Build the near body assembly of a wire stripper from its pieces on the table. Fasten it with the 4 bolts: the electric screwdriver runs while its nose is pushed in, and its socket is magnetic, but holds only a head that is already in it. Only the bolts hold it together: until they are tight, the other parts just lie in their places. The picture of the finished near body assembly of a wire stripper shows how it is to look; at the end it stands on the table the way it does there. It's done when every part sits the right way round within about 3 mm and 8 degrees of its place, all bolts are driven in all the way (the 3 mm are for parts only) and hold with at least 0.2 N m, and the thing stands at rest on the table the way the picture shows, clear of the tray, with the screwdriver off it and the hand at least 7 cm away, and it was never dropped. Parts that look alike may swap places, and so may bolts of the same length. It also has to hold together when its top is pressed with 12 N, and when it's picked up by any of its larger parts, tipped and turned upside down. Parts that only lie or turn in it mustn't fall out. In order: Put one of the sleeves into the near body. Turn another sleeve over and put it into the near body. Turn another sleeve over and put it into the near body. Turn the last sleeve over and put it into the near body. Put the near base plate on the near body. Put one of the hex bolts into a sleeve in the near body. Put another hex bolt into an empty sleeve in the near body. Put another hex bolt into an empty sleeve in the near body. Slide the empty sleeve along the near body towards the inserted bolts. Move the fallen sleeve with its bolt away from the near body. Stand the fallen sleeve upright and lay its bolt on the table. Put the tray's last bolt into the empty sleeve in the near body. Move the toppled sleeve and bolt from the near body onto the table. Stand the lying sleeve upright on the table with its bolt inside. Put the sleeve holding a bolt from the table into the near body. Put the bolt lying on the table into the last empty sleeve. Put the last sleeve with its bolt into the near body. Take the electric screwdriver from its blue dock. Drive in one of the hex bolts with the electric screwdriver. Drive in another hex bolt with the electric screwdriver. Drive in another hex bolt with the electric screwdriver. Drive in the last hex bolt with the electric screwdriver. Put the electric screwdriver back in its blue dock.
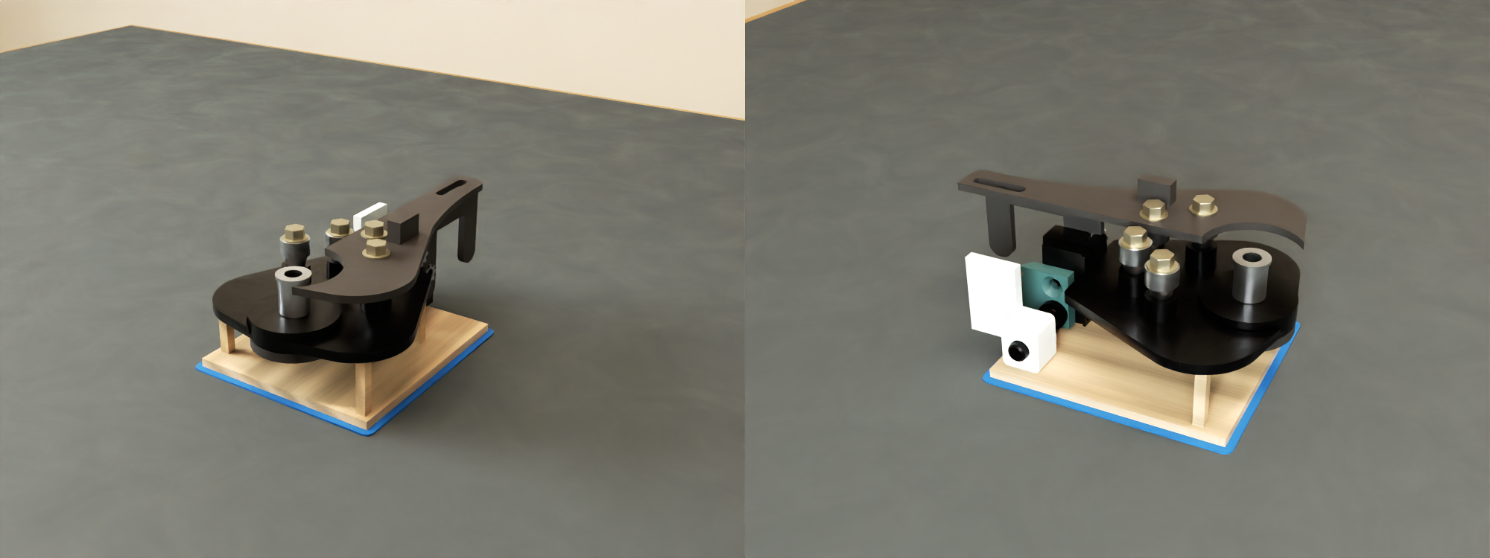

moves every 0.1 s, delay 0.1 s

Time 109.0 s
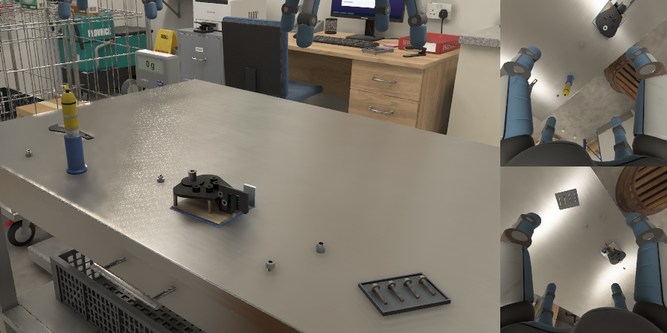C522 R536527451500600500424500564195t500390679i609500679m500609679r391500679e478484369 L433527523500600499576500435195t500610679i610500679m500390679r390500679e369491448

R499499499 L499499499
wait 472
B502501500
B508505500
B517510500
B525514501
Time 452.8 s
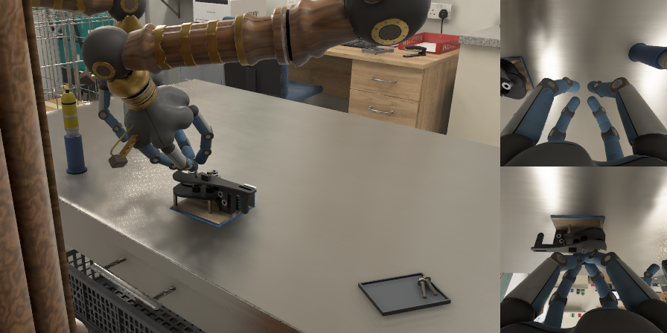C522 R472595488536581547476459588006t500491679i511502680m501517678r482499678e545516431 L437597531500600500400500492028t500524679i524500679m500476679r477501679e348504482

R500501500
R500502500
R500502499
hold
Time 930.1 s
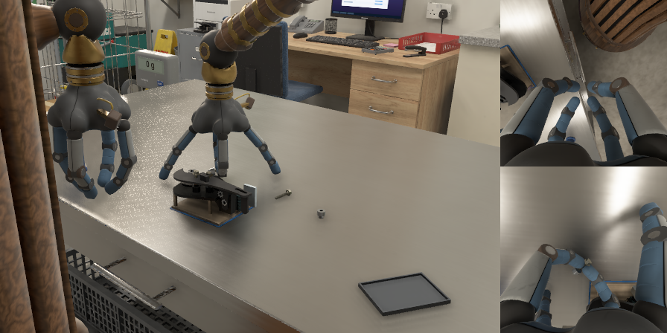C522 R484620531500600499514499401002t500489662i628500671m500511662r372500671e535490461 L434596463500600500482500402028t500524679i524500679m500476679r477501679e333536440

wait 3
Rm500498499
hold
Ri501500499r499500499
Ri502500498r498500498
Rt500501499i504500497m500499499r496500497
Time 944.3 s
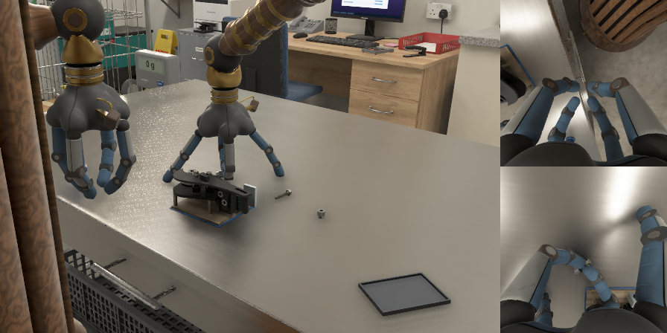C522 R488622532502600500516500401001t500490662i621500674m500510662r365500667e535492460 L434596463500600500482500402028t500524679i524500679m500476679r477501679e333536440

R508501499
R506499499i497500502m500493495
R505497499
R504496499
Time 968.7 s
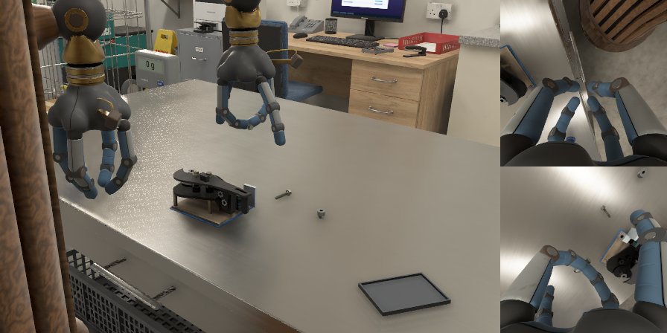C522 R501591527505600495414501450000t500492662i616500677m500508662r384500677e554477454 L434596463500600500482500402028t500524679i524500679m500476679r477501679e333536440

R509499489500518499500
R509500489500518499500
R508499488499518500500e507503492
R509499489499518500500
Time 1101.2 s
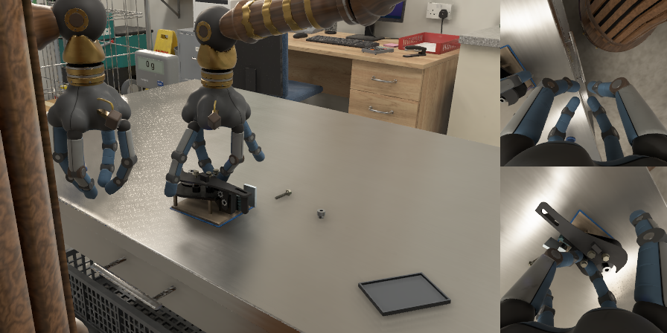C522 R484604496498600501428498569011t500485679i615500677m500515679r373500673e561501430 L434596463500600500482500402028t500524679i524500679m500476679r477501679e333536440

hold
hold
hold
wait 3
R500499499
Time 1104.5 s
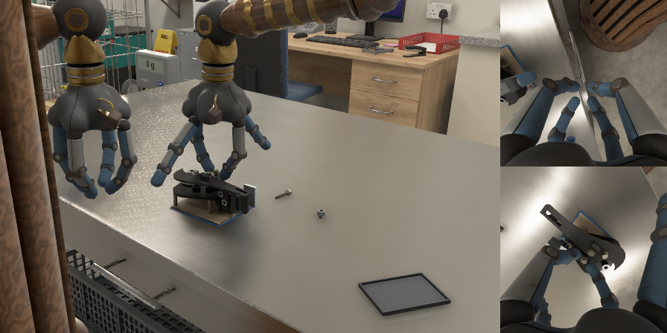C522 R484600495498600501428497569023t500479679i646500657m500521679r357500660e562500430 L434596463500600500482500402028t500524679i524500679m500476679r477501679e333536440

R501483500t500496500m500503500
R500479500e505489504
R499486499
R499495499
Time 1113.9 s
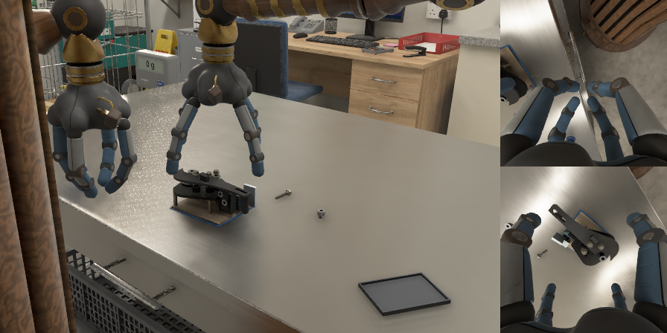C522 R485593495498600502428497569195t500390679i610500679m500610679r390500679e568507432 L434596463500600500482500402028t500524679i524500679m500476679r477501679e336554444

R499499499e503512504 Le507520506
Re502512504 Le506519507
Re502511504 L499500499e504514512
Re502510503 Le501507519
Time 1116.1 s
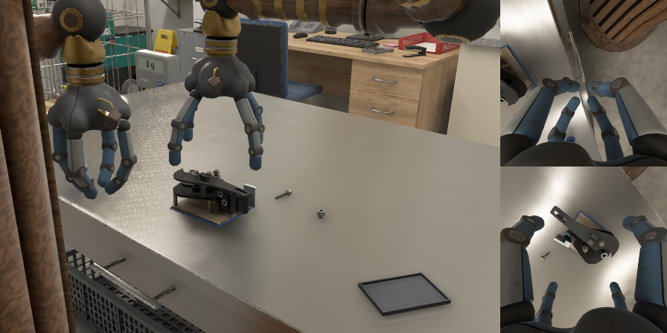C522 R487590497496600495435501576180t500400679i600500679m500600679r401500679e571516435 L434596463500600500482500402028t500524679i524500679m500476679r477501679e337563458

R516499505493509502500t500507500i488500500m500489500r512500500
R516499506493509502500t500505500i488500500m500489500r512500500
R516500506493509502500t500505500i488500500m500489500r512500500
R516500507494509502500t500507500i488500500m500489500r512500500
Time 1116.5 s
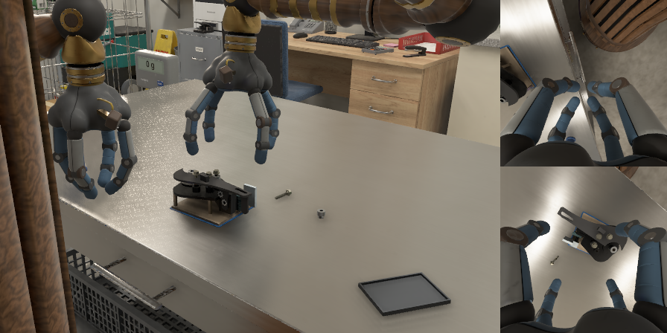C522 R494590499492598485446508584157t500409679i585500679m500586679r416500679e571517434 L434596463500600500482500402028t500524679i524500679m500476679r477501679e337563458

R517500507494509502500t500508500i488500500m500489500r512500500e501499500
R517500506493509502500t500509500i488500500m500488500r512500500
R517500505493509502500t500509500i488500500m500488500r512500500
R516500505494509502500t500509500i488500500m500488500r512500500
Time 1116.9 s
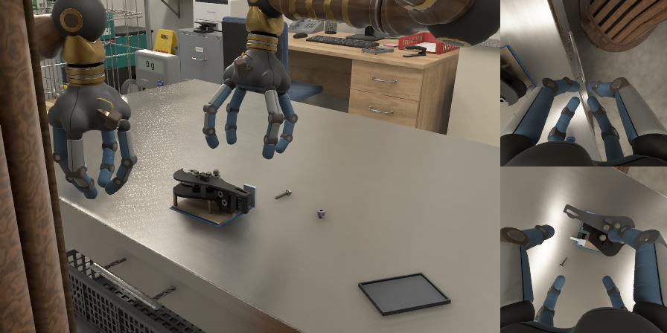C522 R502590502485596476458516589133t500419679i570500679m500572679r430500679e572517433 L434596463500600500482500402028t500524679i524500679m500476679r477501679e337563458

R515499505494509502500t500509500i488500500m500488500r512500500
R514499505494509502500t500509500i488500500m500488500r512500500
R515499505494509502500t500510500i488500500m500488500r512500500
R516499505493509502500t500512500i488500500m500488500r512500500
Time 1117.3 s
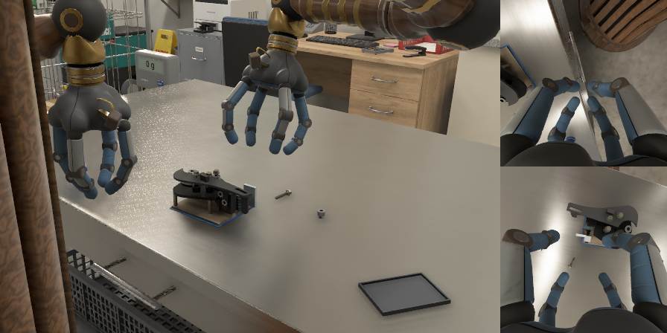C522 R509590505478593470470523593108t500431679i556500679m500558679r444500679e572518433 L434596463500600500482500402028t500524679i524500679m500476679r477501679e337563458

R516500506493509502500t500512500i488500500m500487500r512500500
R514501506494509502500t500513500i488500500m500487500r512500500e496499506
R513502505494509502500t500513500i488500500m500487500r512500500
R513506504494510503500t500513500i487500500m500487500r512500500
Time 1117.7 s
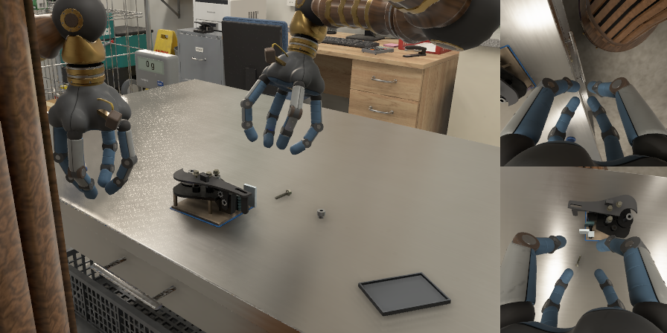C522 R515591507470588463482532593077t500447679i542500679m500543679r458500679e570518435 L434596463500600500482500402028t500524679i524500679m500476679r477501679e337563458

R512512503493511505500t500514500i487500500m500487500r512500500
R511518503493513507500t500514500i487500500m500487500r513500500
R509523503493514507500t500514499i489500499m500488499r512500499
R506526502494512506500t500514499i494500499m500493499r506500499e489515504
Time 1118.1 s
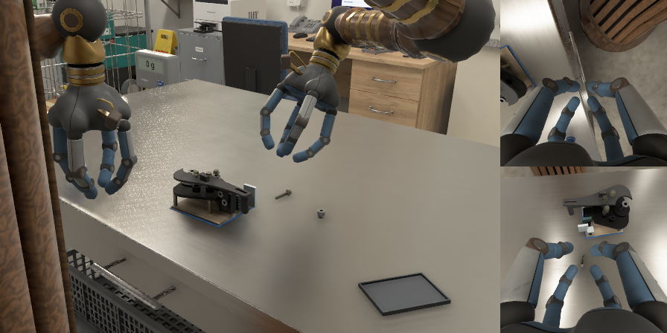C522 R520598509455580461496542591044t500464679i528500679m500528679r473500679e567525434 L434596463500600500482500402028t500524679i524500679m500476679r477501679e337563458

R503527502496509505500i498500499m500498499r502500499
R502527501498506503500t500505497i491500496m500491496r509500496
R501523500t500510494i479500490m500479490r521500490
R499516499500501499500t500517490i469500482m500469482r531500482
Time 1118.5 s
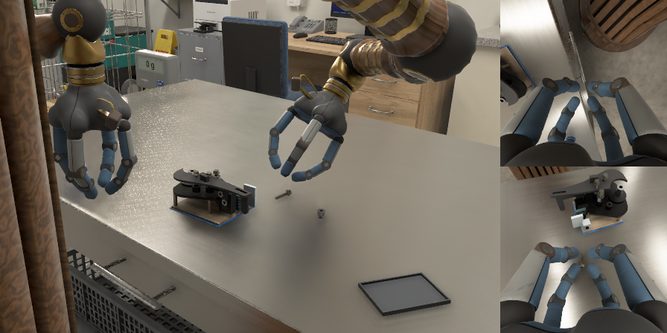C522 R521610510446575462502547588023t500476676i517500675m500518675r483500675e563530435 L434596463500600500482500402028t500524679i524500679m500476679r477501679e337563458

R499507499t500517491i473500483m500473483r527500483
Ri482501488m500481487r517501488
Rt500507496i486502490m500484489r514503490
Rt500506497i488502492m500486491r512503492
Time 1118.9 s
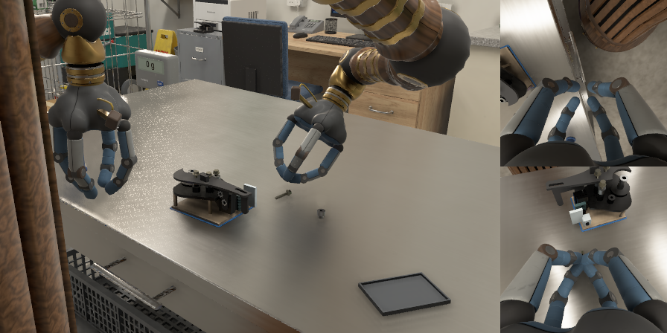C522 R521612510447576462503546588006t500484672i508498671m500509671r492497670e562531435 L434596463500600500482500402028t500524679i524500679m500476679r477501679e337563458

Rt500504498i490502494m500488493r510503494
Rt500504498i491502494m500489493r509503494
Rt500504498i492502495m500490494r508502495
Rt500503499i493502496m500491495r507502496
Rt500502499i494502497m500493496r505502497
Rt500501499i496502497m500494496r504502497
Rt500501500i497502498m500495497r503502498
Rt500500501i498502499m500496498r502502499
Rm500496498
Ri498502499m500497498r501502499
Rt500492505i516502507m500515506r484502507
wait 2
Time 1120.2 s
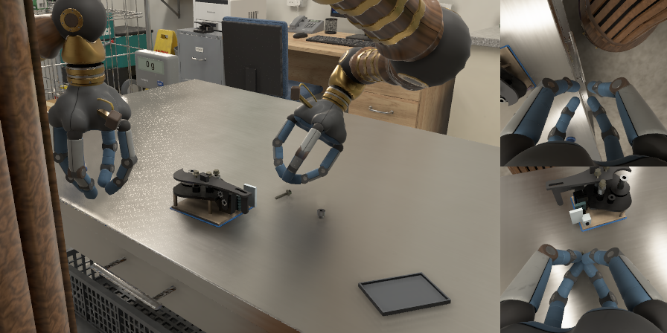C522 R521612510447576462503546589018t500479677i516499675m500517676r484499675e562531435 L434596463500600500482500402028t500524679i524500679m500476679r477501679e337563458

hold
Rt500502500i500500501m500499501r500500501
Rt500504498i495500498m500495498r505500498
Rt500508496i490500495m500490495r510500495
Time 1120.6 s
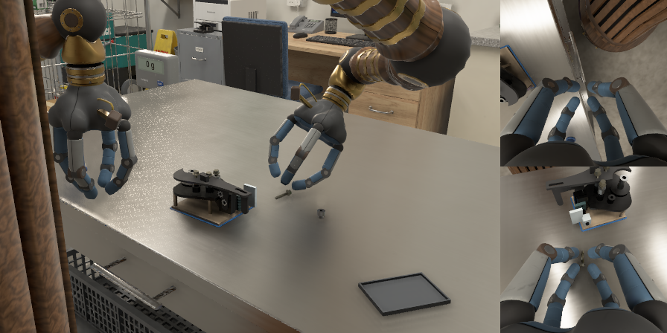C522 R521612510447576462503546589029t500476679i525500679m500525679r475500679e562531435 L434596463500600500482500402028t500524679i524500679m500476679r477501679e337563458

Rt500501500i499500500m500499500r501500500
Rt500498502m500503502r497500502
Rt500496502i505500503
hold
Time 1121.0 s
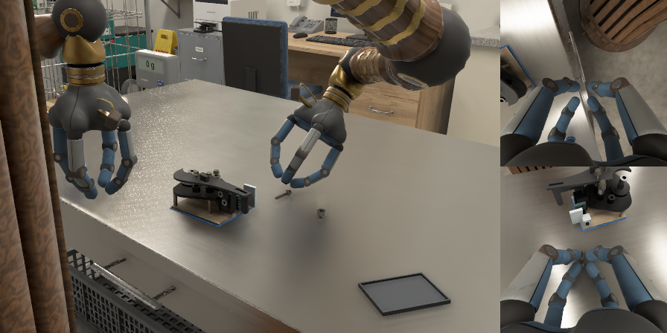C522 R521612510447576462503546589025t500478679i521500678m500522678r478500678e562531435 L434596463500600500482500402028t500524679i524500679m500476679r477501679e337563458

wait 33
R499500499
R500502498499501502500
R500504497498502503500
R500505497498502503500
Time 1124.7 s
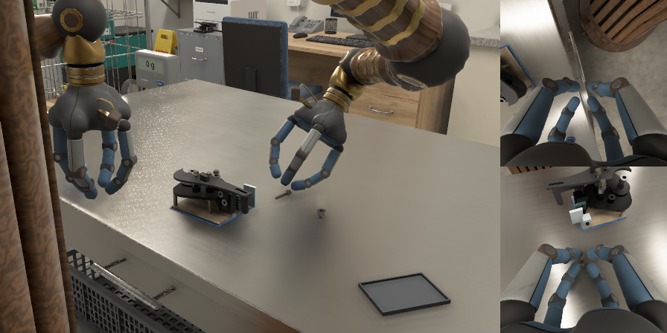C522 R522613510445574462503547588027t500477679i523500679m500523679r477500679e561532436 L434596463500600500482500402028t500524679i524500679m500476679r477501679e337563458

R500504498499501502500
R499504498
R498504499
R498504499500500500500
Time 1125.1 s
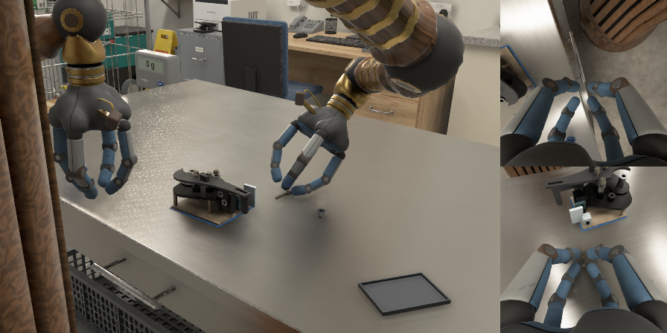C522 R522615509443572461503549587027t500477679i523500679m500523679r477500679e560534436 L434596463500600500482500402028t500524679i524500679m500476679r477501679e337563458

R499502499t500504500i495500500m500495500r505500500
R499502499t500505500
R499502499t500505500i494500500m500494500r506500500
R499502498t500505500i494500499m500494499
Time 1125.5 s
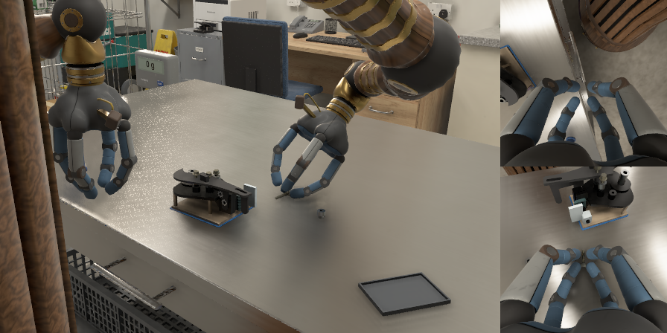C522 R522617509442572461503549587019t500480679i519500679m500519679r480499679e559534436 L434596463500600500482500402028t500524679i524500679m500476679r477501679e337563458

R498502498t500505500i494500500m499500500r500501500
Rt500505500i494500500
Rt500505500i495500500r498502500
Rt500505500i494500499
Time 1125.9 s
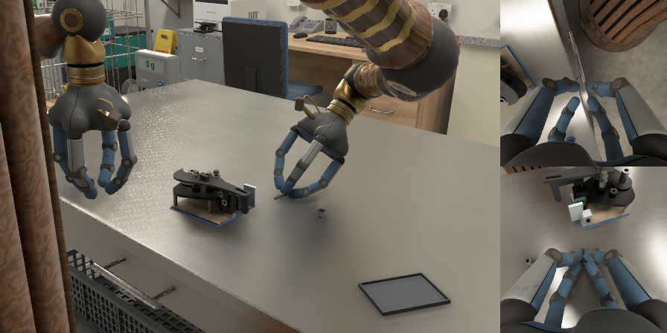C522 R522617509443572462503549587011t500486679i513500680m502517679r483498679e559534436 L434596463500600500482500402028t500524679i524500679m500476679r477501679e337563458

Rt500505500i493500499
Rt500506499
Rt500503498i495499497m498498499r502502499
Ri495499496m498497499r503502499
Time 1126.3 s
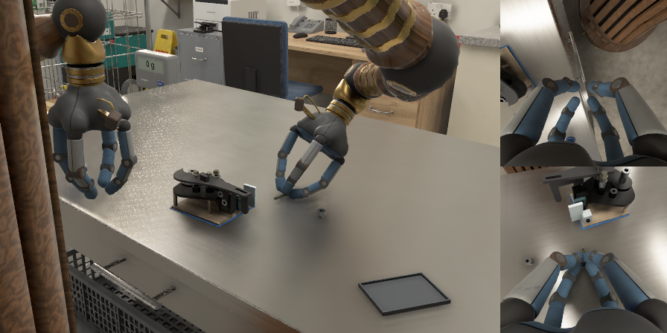C522 R522617509443572462503549587007t500490680i510502681m502517678r482498678e559534436 L434596463500600500482500402028t500524679i524500679m500476679r477501679e337563458

R499500499
R499498499r503502499
R499495499e500495504
R499493499
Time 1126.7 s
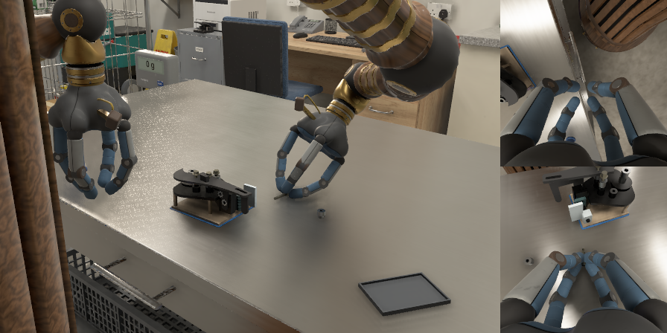C522 R521617509443572461503549587008t500490679i510502679m501517679r483498678e560534436 L434596463500600500482500402028t500524679i524500679m500476679r477501679e337563458

R500492499m499497498 L499499499
R500491499
R500490500
R499489500
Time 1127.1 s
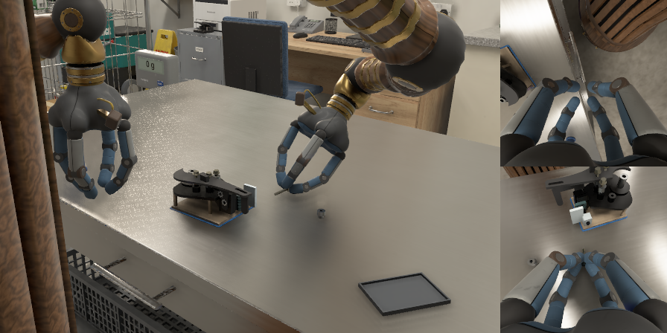C522 R522614509443572462503549587008t500490679i510502679m501517678r483498678e561532436 L434596463500600500482500402028t500524679i524500679m500476679r477501679e337563458

R499491499
hold
R499498499
hold
hold
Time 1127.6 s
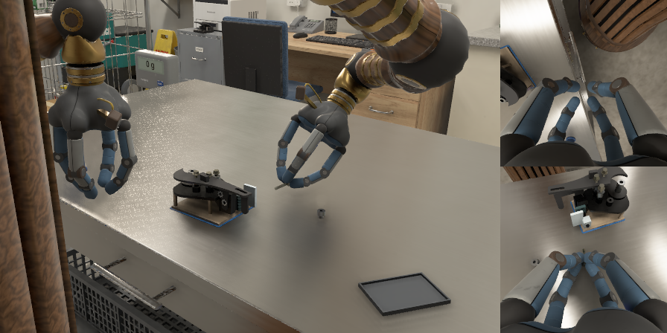C522 R522612509443572461503549587008t500490679i510502679m501517678r483498678e562532435 L434596463500600500482500402028t500524679i524500679m500476679r477501679e337563458

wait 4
R499498499
R500493498
R501488496501499500500
R501488495504494498500
R500492495507488496500
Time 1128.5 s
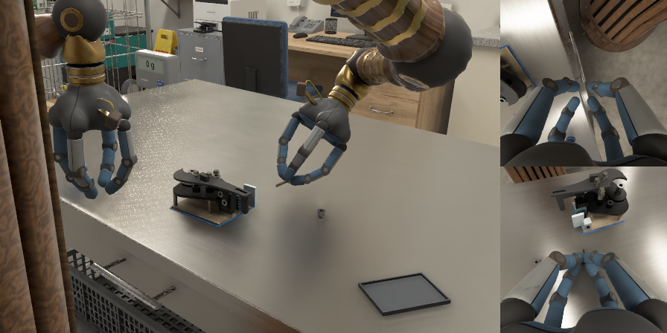C522 R522609508444573461502548588008t500490679i510502679m501517678r483498678e564531434 L434596463500600500482500402028t500524679i524500679m500476679r477501679e337563458

R500495495508485495500e506489503
R501496494508485495500
R502495493509485496500
R502496492509485496500
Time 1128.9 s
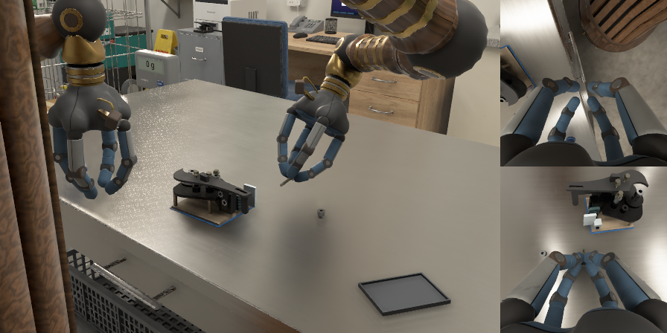C522 R524607506458581460485537592008t500490679i510502679m501517678r483498678e568527432 L434596463500600500482500402028t500524679i524500679m500476679r477501679e338564458

R502497491509486495500
R501497492509486495500
R502496492508485495500
R502496492508485495500e507490495
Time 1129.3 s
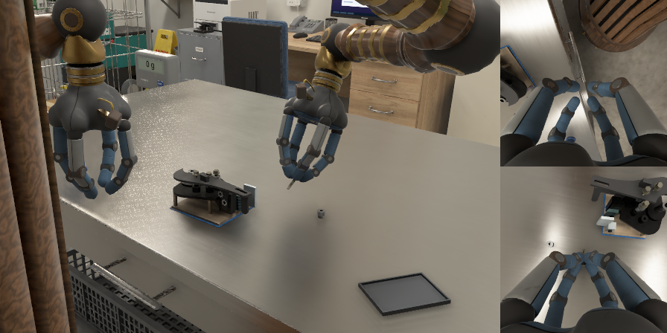C522 R525606503472589465466525591008t500490679i510502679m501517678r483498678e572525428 L434596463500600500482500402028t500524679i524500679m500476679r477501679e338564458

R503496493509485495500
R503497492509485496500
R503497491508485496500
R503497492509486495500
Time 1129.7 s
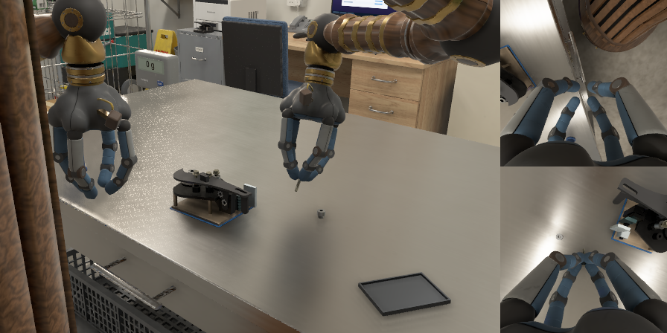C522 R528606500485595472447516583008t500490679i510502679m501517678r483498678e576521423 L434596463500600500482500402028t500524679i524500679m500476679r477501679e337563458

R502497492509486495500e509491491
R502497492508485495500
R502496492508485495500
R502496491509486496500
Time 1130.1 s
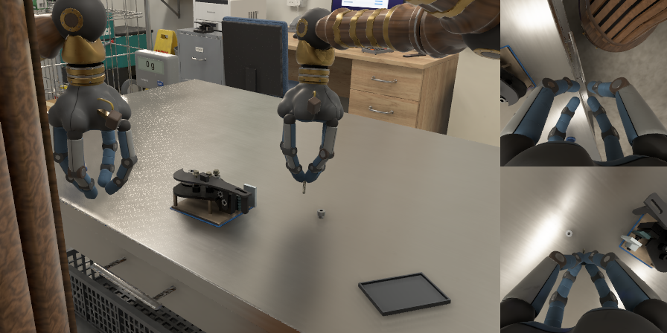C522 R530605498498599483430511571008t500490679i510502679m501517678r483498678e581517418 L434596463500600500482500402028t500524679i524500679m500476679r477501679e337563458

R502496491509486499500
R504496491509485502500
R505496492508485504500
R505497492508486505500
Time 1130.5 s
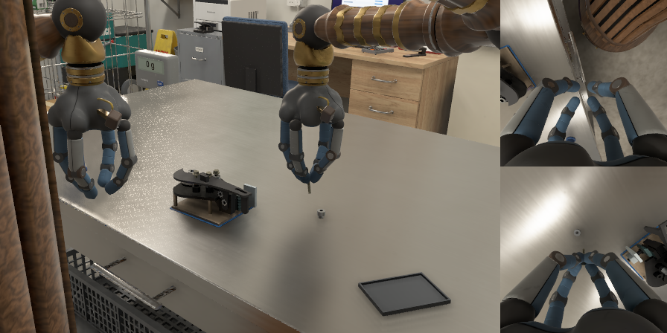C522 R531604494500600497416502555008t500490679i510502679m501517678r483498678e585516407 L434596463500600500482500402028t500524679i524500679m500476679r477501679e337563458

R504498492508486506500
R504498491508485506500e507500471
R504497491508485506500
R505497492508486506500
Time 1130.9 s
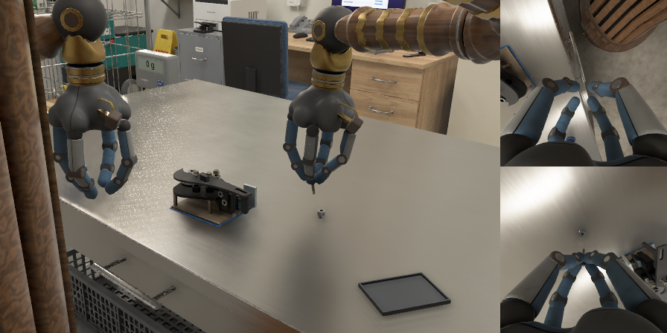C522 R533603492491599507407489534008t500490679i510502679m501517678r483498678e589516394 L434596463500600500482500402028t500524679i524500679m500476679r477501679e337563458

R504497492508486506500
R504497492509485506500
R504497492509485506500
R504498493508486506500
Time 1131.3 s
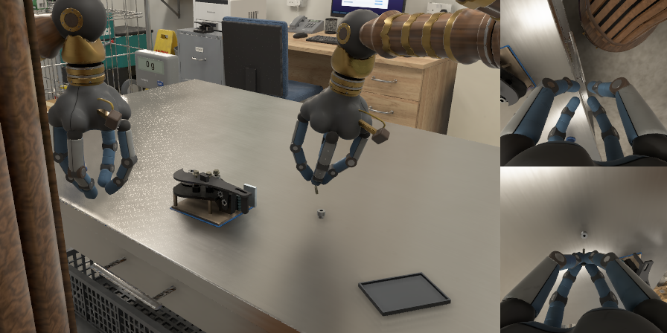C522 R535602489479596516403477510008t500490679i510502679m501517678r483498678e590518381 L434596463500600500482500402028t500524679i524500679m500476679r477501679e337563458

R504499493508486506500
R504499492508485506500
R504499492508485506500
R504500494508486506500e497506485
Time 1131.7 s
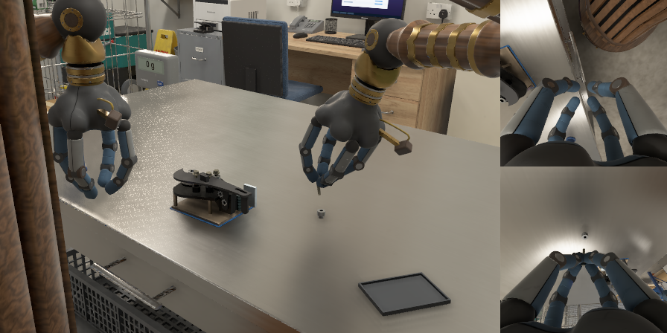C522 R537602486466592521406469485008t500490679i510502679m501517678r483498678e589520371 L434596463500600500482500402028t500524679i524500679m500476679r477501679e337563458

R504501495508486506500
R502501495508486506500
R503504494507488505500
R502507494505491503500
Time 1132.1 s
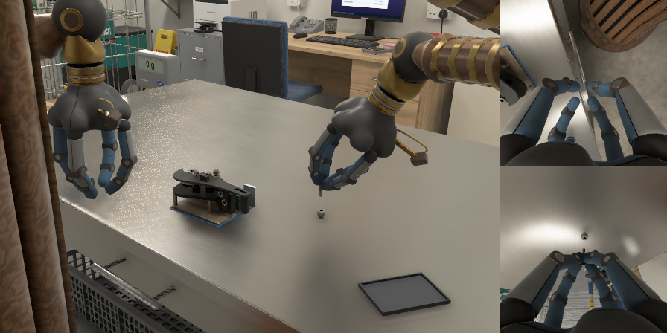C522 R538602484453585523415463462008t500490679i510502679m501517678r483498678e587524366 L434596463500600500482500402028t500524679i524500679m500476679r477501679e337563458

R502512495
R502516497500499501500
R500510498500500500500
R499503499
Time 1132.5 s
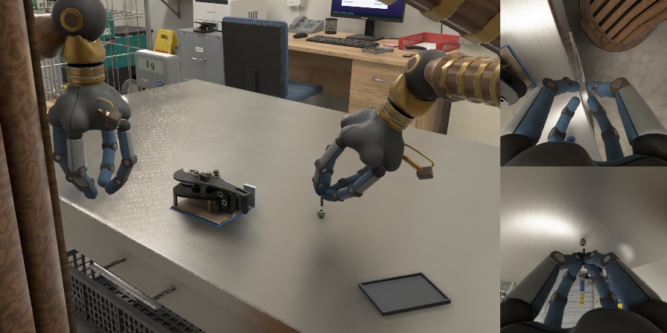C522 R539608482449583522419462455008t500490679i510502679m501517678r483498678e586528365 L434596463500600500482500402028t500524679i524500679m500476679r477501679e337563458

R499499499e502497503
hold
hold
hold
